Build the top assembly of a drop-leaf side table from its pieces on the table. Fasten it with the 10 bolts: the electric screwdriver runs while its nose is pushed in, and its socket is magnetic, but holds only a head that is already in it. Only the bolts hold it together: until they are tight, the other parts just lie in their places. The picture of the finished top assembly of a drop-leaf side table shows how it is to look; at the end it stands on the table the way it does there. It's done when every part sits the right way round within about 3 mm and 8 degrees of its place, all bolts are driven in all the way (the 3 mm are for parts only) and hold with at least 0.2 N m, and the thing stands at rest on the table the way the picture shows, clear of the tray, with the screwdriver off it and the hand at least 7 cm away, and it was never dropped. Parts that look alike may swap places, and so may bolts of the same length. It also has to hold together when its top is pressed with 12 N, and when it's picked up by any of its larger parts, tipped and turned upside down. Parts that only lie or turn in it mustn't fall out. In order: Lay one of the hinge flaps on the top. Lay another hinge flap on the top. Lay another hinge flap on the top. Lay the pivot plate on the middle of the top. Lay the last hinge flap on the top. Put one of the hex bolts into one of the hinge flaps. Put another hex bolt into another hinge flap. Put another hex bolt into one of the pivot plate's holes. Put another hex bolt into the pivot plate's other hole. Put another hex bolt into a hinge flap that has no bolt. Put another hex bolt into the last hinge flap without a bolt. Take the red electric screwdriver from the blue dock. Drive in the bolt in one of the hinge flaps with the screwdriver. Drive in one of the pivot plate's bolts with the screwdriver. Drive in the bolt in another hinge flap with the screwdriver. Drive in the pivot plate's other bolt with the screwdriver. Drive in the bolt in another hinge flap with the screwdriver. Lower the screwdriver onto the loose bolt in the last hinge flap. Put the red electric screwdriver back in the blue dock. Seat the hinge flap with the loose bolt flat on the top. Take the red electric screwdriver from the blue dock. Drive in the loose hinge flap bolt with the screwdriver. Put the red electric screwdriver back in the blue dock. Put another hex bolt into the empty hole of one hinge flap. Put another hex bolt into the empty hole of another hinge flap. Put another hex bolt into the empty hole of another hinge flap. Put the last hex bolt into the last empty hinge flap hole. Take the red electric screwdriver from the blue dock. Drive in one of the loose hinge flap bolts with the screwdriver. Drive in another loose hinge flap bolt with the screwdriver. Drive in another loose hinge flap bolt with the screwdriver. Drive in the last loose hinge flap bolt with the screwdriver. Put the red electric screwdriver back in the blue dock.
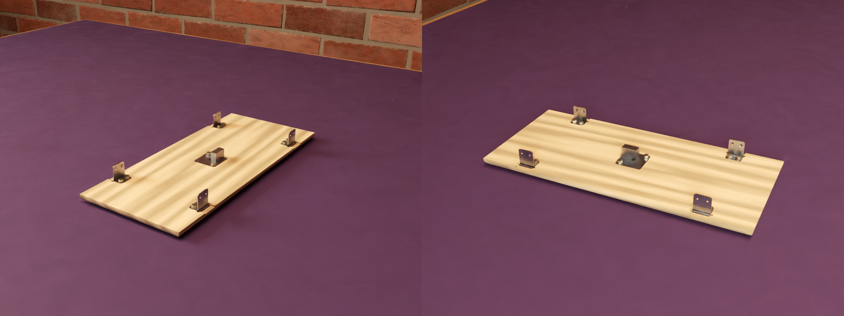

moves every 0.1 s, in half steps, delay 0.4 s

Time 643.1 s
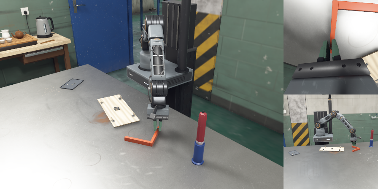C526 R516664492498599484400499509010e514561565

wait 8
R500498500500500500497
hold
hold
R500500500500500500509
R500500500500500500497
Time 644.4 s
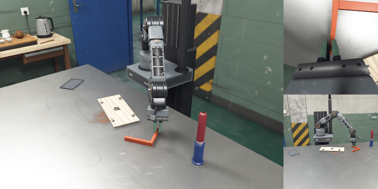C526 R517665492498599484400499509010e514561565

hold
hold
R500500500500500500497
hold
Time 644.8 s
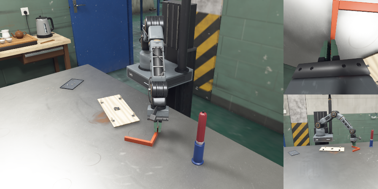C526 R517665492498599484400499509007e514561565

hold
hold
hold
hold
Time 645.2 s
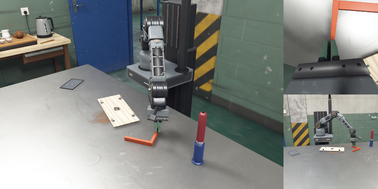C526 R517665492498599484400499509006e514561565

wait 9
R500498500
R503492499
R503482499498502499500
R503468499491504499500
R500458500481508501500
R499464502470512503500
R499476502462516505500
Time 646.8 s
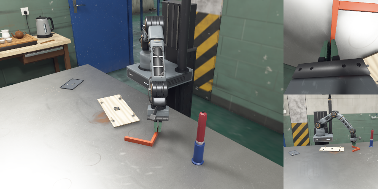C526 R517664491498599484400499510006e514560565

R501488503467514504500
R502492501477510503500
R499494502485508503500
R499496502487506502500
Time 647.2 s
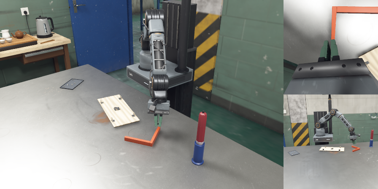C526 R517656491494594468401500517006e515551571

R499496502487504502500
R500498500487504502500
R499498502489506503500
R499498502489506503500
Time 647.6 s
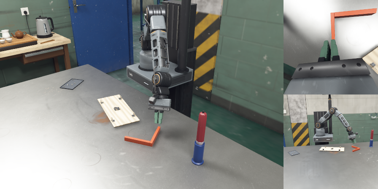C526 R517655492490588453403501524006e517549573

R499498502489506503500
R501496503486508504500
R501496503479510504500
R499496502473512507500
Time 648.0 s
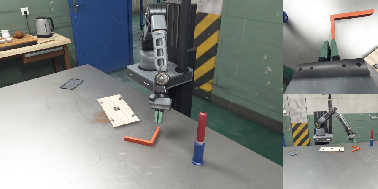C526 R517654492486583446404502527006e518548574

R499494502463516511500
R501492503454520515500
R500490507448524518500
R498492511447526522500
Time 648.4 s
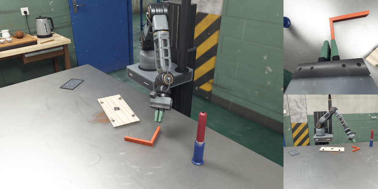C526 R517653493480575437405503533006e520548574

R498500511445528526500
R499510513447530527500
R500524512465522521500
R499536509484510511500
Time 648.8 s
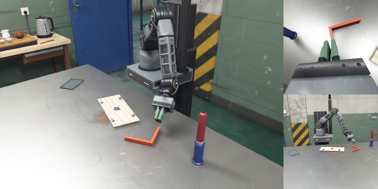C526 R517652493465552422410505543006e525552572

R498534503494504503500
R497522501
R497510501
R497502501
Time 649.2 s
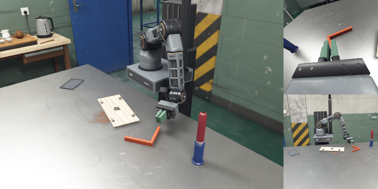C526 R517655496444514418418507557006e535570564

hold
hold
hold
hold
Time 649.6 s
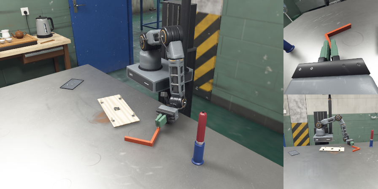C526 R517659496443512419419508558006e536573563

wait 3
R499502502
R499504502
R499504502
R500504500
R500506500
R500506500
R500500500
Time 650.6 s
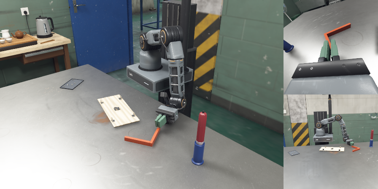C526 R516659496443513419419508558006e536573563

hold
hold
hold
hold
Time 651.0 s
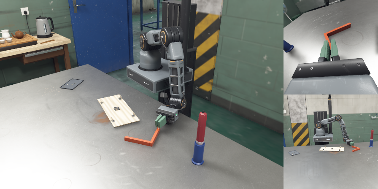C526 R516660496443512419419508558006e536574563

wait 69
R500500500500500500514
hold
hold
hold
hold
hold
R498500499504500498500
R498498499510500494500
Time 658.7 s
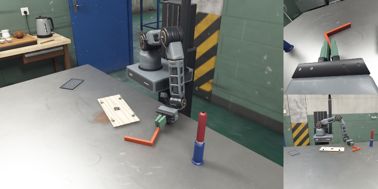C526 R516660496443512419419508558013e536574563

R497496498519498488500
R498498496534496478500
R496500495549496468500
R494502494558498464500
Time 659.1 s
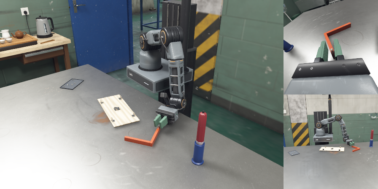C526 R516660496443515419419508558020e535572564

R496502495558498464500
R500500496550498467500
R504498498540498472500
R504500500532498477500
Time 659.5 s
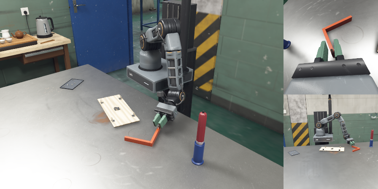C526 R515660495450547427419505559020e529559568

R503502502526498483500
R502502501523498485500
R502502504523500485500
R501502505523500485500
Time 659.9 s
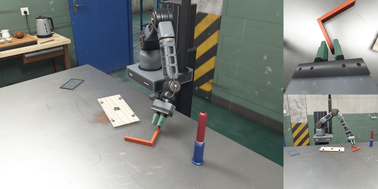C526 R515660494463576446420503559020e524553571

R501504505524500486500
R505506508528500484500
R509506512531500479500
R512510519536502475500
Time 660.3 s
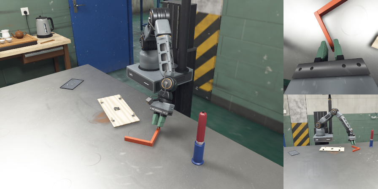C526 R516660495475589462420502559020e520553570

R515510518536502475500
R514510515528500479500
R510506511520500486500
hold
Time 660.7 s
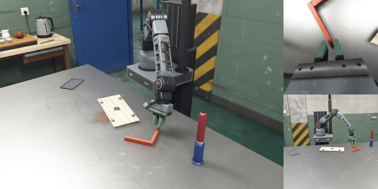C526 R517661497487598482420500560020e517556568

hold
hold
hold
hold
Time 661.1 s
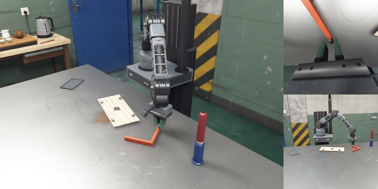C526 R520663500499600500421499561020e516559566

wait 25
R502502501500500500496
hold
R500502500
hold
R500500500500500500496
hold
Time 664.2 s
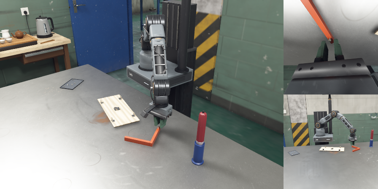C526 R520664500500600501421499561020e516560565

R500500500500500500497
hold
R499500502500500500497
hold
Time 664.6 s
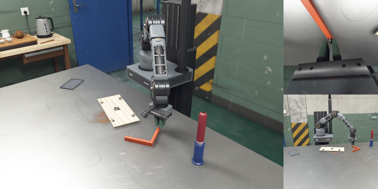C526 R520664500500600501421499561012e516560565

hold
hold
hold
hold
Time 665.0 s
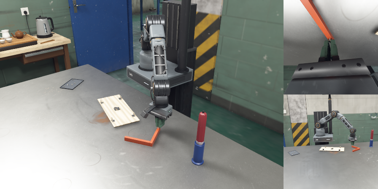C526 R520664500500600501421499561005e515560565

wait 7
R500498500
R500492500
R497484501
R476480509500508500500
R448480521500520500500
R427486529500530500500
R416492536500534500500
R409498537500536500500
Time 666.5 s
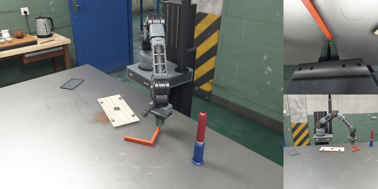C526 R519661500500600501421499561005e514557567

R407500536500536500500
R407498536500538500500
R410498535502536501500
R412498532502534501500
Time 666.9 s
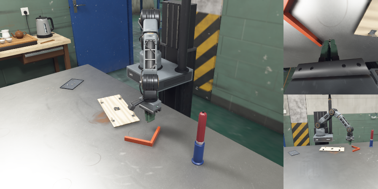C526 R503659507500600501437500577005e506552571

R418500529502532501500
R440500523500524500500
R463498515500514500500
R482498508499506502500
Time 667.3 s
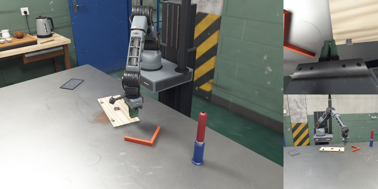C526 R483659514500600501460499592005e496550574

hold
hold
hold
hold
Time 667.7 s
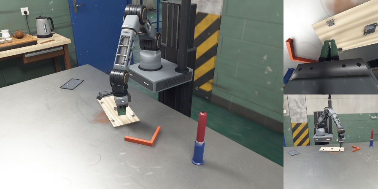C526 R471658519501600501475499597005e491549576

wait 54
R497500498
R490502497
R481506496
R477510496
R481518496
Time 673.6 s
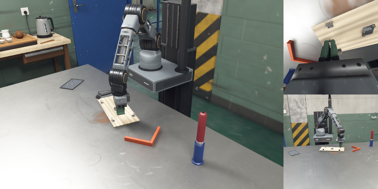C526 R471658519500600501475500597005e491549576

R490524497
R497524501
R499518502
R501512503
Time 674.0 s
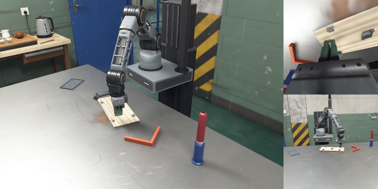C526 R468660518500600501475499597005e489551575

R502508501
hold
hold
hold
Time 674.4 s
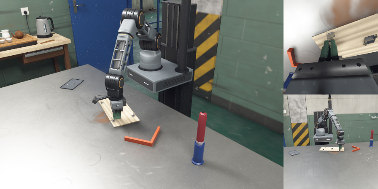C526 R467665518500600501475500597005e488554573

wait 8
R498500499
hold
R498502499
R500504500
R500504500
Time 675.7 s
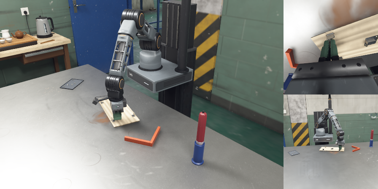C526 R467665518500600500475500597005e488554573

R498504499
R498506499
R499508502
R502506501
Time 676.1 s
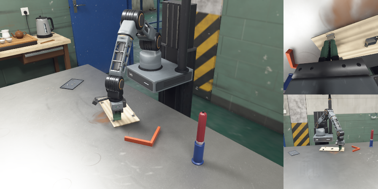C526 R467666518500600501475500597005e488555573

R502504501
R502506501
hold
R503506502
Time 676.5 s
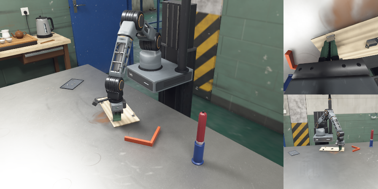C526 R466667518500600500475500597005e488555572

R503508502
R500500500
R502500501
hold
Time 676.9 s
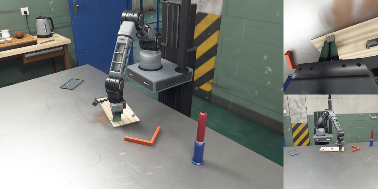C526 R466667518500600500475500597005e488555572

hold
hold
hold
hold
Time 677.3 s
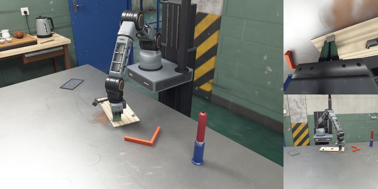C526 R466667518500600500475500597005e488555572

hold
hold
hold
hold
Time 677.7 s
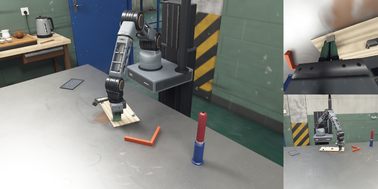C526 R466667518500600500475500597005e488555572

hold
hold
hold
hold
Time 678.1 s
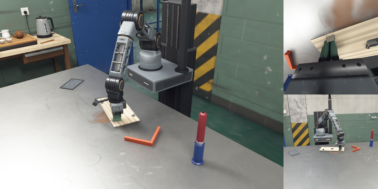C526 R467667518500600500475500597005e488555572

hold
hold
hold
R502502501
hold
hold
R500502500
hold
R501502498
hold
R503502499
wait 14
R503502499501500498514
R501502498501500498505
hold
hold
hold
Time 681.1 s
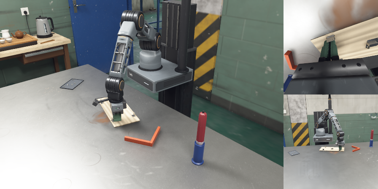C526 R467667518500600501475499597005e488556572

R500492500
R500480500
R500472500
R499470502
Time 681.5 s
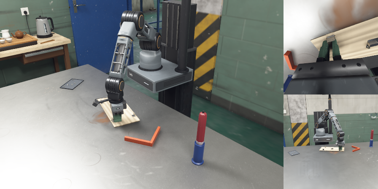C526 R467668517500600501475499597010e488556572

R499476502
hold
hold
hold
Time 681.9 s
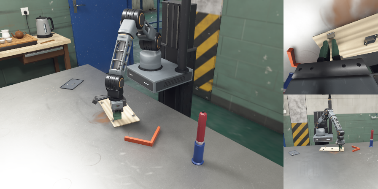C526 R467663517500600501475499597010e488554573

hold
hold
hold
hold
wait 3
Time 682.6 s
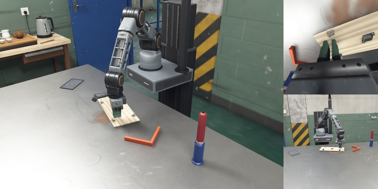C526 R467661518500600501475499597010e488552575

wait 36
R500498500
R498490499
R496480502500504500500
R487474518499520502500
R476476537499538502500
R463486550499554502500
R457498558501562503500
R453502560502566501500
